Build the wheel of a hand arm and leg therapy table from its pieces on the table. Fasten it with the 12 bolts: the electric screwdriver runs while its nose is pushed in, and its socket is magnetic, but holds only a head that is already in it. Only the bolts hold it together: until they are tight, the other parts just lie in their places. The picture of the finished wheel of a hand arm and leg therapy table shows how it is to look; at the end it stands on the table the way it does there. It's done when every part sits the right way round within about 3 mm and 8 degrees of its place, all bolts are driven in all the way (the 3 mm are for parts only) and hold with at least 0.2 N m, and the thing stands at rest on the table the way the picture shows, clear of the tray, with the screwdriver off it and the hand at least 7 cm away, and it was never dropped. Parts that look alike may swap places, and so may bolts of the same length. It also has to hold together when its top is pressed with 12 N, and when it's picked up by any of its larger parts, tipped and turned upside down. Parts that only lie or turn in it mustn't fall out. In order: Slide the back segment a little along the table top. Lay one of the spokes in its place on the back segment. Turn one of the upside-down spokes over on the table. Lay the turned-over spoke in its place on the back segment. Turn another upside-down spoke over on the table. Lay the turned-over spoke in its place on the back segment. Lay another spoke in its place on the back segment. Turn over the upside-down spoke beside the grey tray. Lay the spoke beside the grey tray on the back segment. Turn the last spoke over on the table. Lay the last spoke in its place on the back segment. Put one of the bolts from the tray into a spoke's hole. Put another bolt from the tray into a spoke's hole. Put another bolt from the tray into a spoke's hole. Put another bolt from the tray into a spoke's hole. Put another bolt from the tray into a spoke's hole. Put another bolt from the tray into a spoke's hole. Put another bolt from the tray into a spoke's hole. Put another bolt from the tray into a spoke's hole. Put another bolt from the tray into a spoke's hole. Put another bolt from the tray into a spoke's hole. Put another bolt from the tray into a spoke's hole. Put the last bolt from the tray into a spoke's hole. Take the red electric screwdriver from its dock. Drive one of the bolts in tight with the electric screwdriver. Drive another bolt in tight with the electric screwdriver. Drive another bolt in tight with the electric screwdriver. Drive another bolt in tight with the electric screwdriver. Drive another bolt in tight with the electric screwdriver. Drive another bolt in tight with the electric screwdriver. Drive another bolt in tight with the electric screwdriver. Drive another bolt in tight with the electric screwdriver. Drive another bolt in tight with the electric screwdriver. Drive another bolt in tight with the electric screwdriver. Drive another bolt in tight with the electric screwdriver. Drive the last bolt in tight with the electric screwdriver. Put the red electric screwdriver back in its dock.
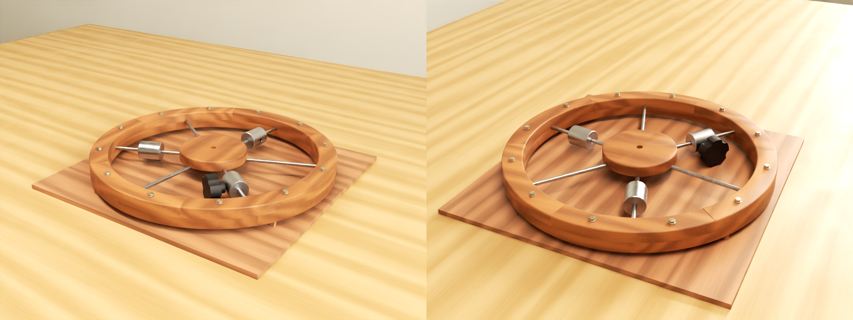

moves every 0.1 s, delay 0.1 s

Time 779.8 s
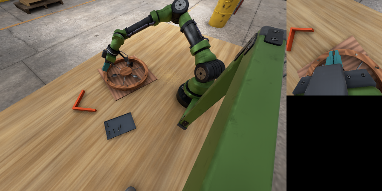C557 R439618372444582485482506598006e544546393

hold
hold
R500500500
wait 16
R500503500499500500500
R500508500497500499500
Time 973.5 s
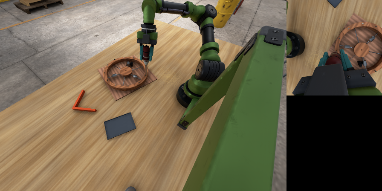C557 R507592364495593463402503520039e583555403

hold
R499508502
R501507501
hold
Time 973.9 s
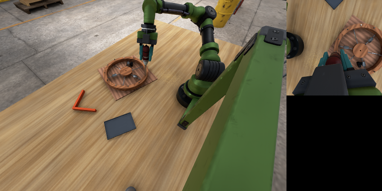C557 R506592365493593464402500521039e584555404

R501507499
hold
R499508499
hold
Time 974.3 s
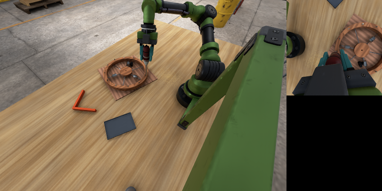C557 R507591364495593463402503520039e584555404

R499507502
hold
hold
hold
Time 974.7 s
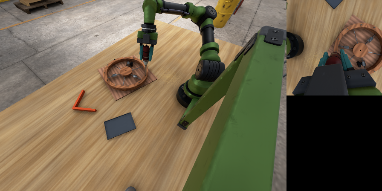C557 R507592365494593465402501521039e584555403

R500508498
R499507499
hold
hold
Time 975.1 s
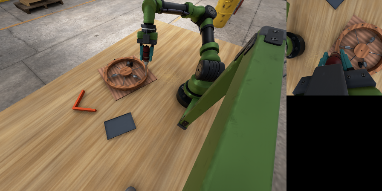C557 R506591364493592462402501520039e584556404

hold
hold
hold
hold
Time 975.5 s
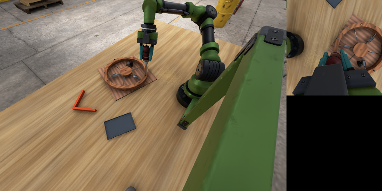C557 R507592365494593464402502521039e584554403

hold
hold
hold
hold
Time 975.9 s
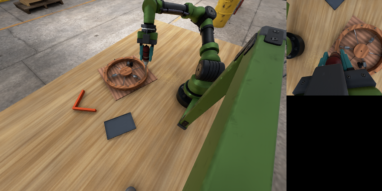C557 R506592364493593463402500520039e584556404

hold
hold
hold
hold
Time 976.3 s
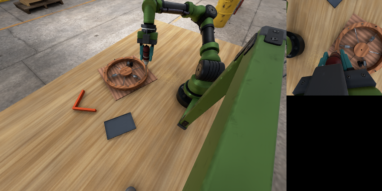C557 R507592364495593463402503520039e584555403

R498508501
hold
R500507501
hold
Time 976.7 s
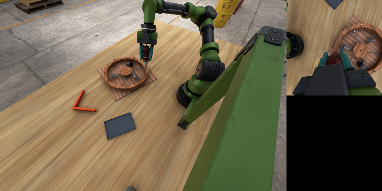C557 R506592365493593464402501521039e584555403

R501507499
hold
hold
hold
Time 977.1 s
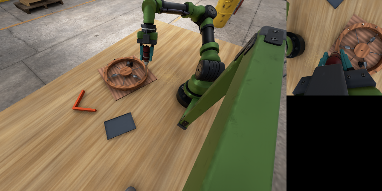C557 R507592364494592462402502520039e584555404

R499508502
hold
R501507500
hold
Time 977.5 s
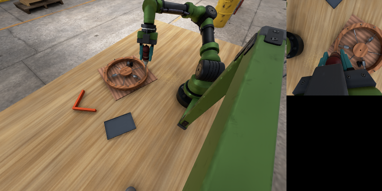C557 R506592365494593465402501521039e584555403

hold
hold
R498508501
hold
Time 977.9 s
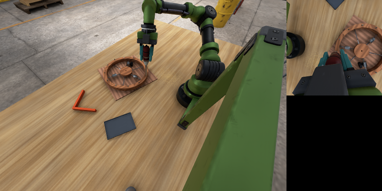C557 R506592364493592462402501520039e584556404

R501507501
hold
hold
R499507499
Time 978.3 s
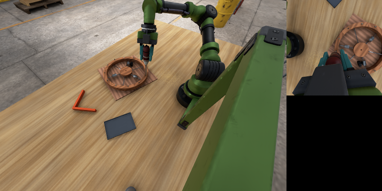C557 R507592364495593464402502521039e584554403

hold
hold
hold
hold
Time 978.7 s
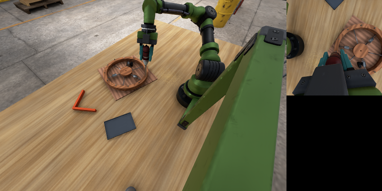C557 R506592365493593464402500521039e584555404

hold
hold
hold
hold
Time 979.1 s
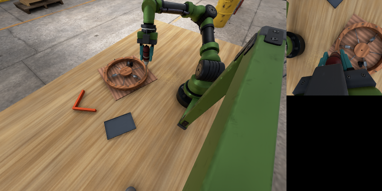C557 R507592364494592462402502520039e584555403

hold
Re497512504
hold
hold
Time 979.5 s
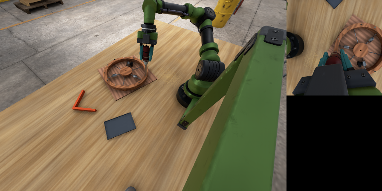C557 R507592364494593464402502521039e583557404

hold
R498508501
hold
hold
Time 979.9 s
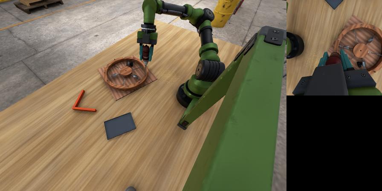C557 R506592365493593464402501521039e583558404

R500507500
R499507498
hold
hold
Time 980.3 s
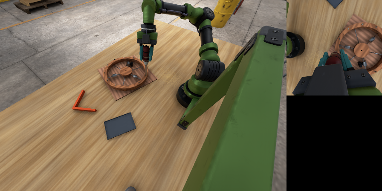C557 R506592364494593463402502520039e583558404

hold
hold
R500507499
hold
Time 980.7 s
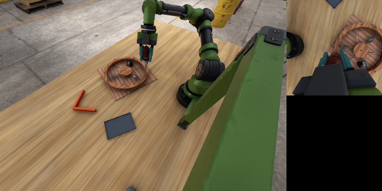C557 R506592364494593464402501521039e583558404

R501506500
R501507500
hold
hold
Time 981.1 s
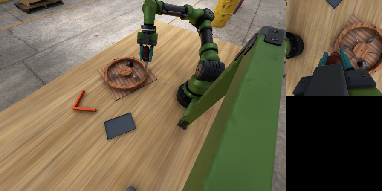C557 R506592364493593464402501521039e583558405

hold
R501507500
hold
hold
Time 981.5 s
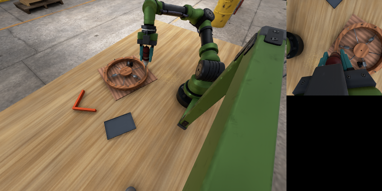C557 R506593364493593464402500520039e584558405

hold
R500508500
hold
R501507500
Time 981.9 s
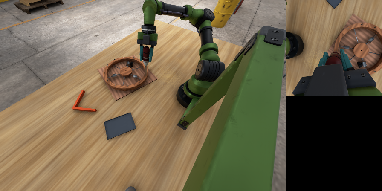C557 R506593364493593464402501520039e583558405

hold
R500507501
hold
hold
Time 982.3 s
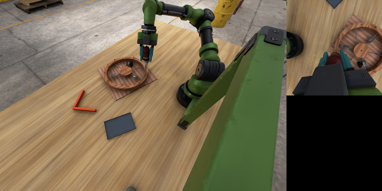C557 R506593365493593463402501520039e583558405

R500507500
hold
R500507500
hold
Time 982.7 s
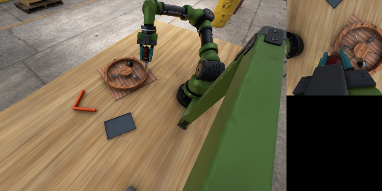C557 R506593365493593463402501520039e583558405

R500508500
hold
R500507500
hold
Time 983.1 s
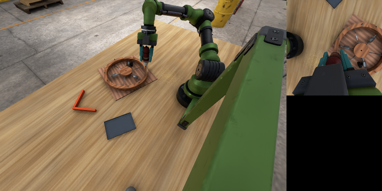C557 R506593365493593463402501520039e583558405

hold
hold
R500507500
hold
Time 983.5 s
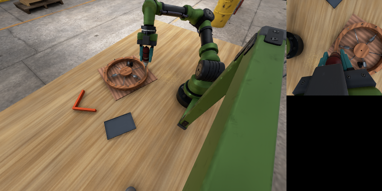C557 R506593364493593464402501521039e583558405

hold
R500507500
hold
hold
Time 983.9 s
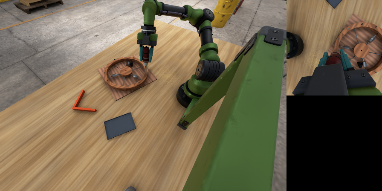C557 R506593364493593464402501521039e583558405

R500507500
hold
hold
R500507500
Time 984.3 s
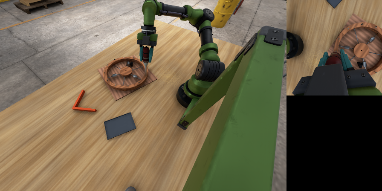C557 R506593364493593464402501521039e583558405

hold
hold
R500507500
hold
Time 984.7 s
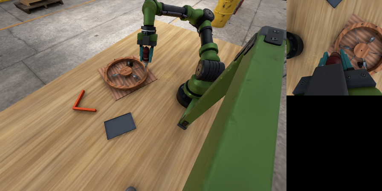C557 R506594364493593464402501521039e583558405

hold
R500507500
hold
hold
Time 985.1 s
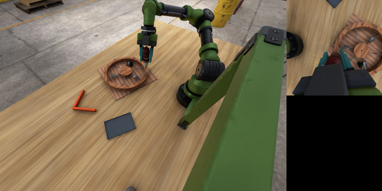C557 R506594364493593464402501520039e583559405

hold
R500507500
hold
hold
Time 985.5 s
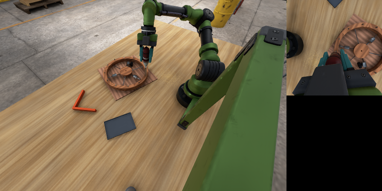C557 R506594364493593464402501520039e583558405

hold
hold
hold
hold
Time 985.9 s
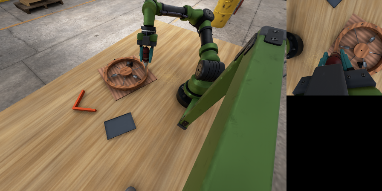C557 R506594364493593464402501521039e583559405

hold
hold
hold
hold
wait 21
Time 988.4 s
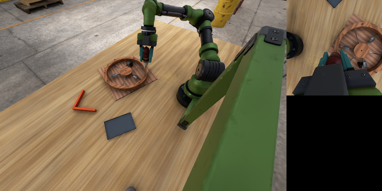C557 R506594364493593464402501521039e583559405

hold
hold
hold
hold
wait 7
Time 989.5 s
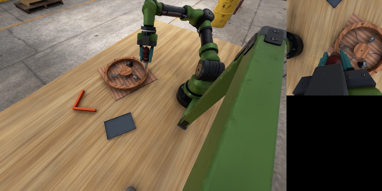C557 R506594364493593464402501521039e583559405

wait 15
R501502500e498508502
R501496500e495510503
R501490501e493507503
R500486502501499499500e491504502
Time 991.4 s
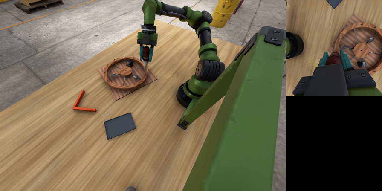C557 R506592365493593464402501521039e582562406

R500483506500493499500e488500501
R501485510499486499500e488495499
R502488512499482499500
R501491513500481499500
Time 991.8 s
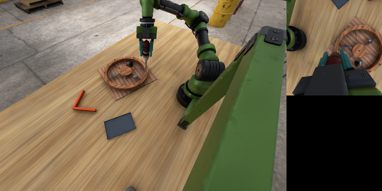C557 R507586368501593463400502503039e578559405

R501494513500481499500
R502496514500481500500e495484495
R503498515500481500500
R503499515500482500500
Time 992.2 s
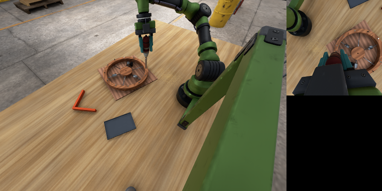C557 R508584375512593465403503474039e575551403

R503501516500482501500
R504502517500481502500
R504504515501484501500
R504505511501489501500
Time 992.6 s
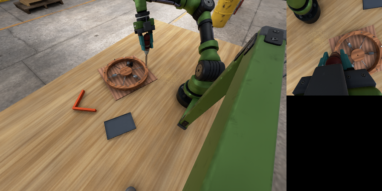C557 R509585381520593469413502450039e575545400

R502504506500493501500
hold
hold
R500499500
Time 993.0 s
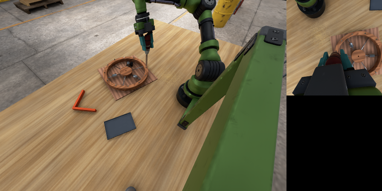C557 R510586383521593470416501445039e575544400

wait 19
R499502501
R499507502500501500500
R499510502
R499511501
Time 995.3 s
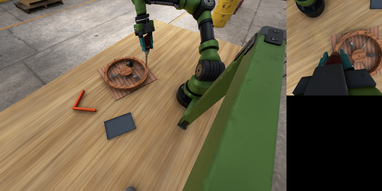C557 R510589383521593470416501446039e575546400

R499511500
R500509500
R500509501
R501508501
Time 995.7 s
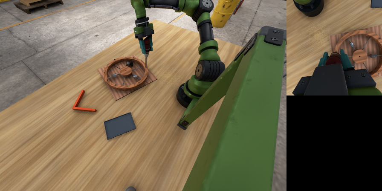C557 R509592383521593470416501446039e575548401

hold
R500507500
hold
hold
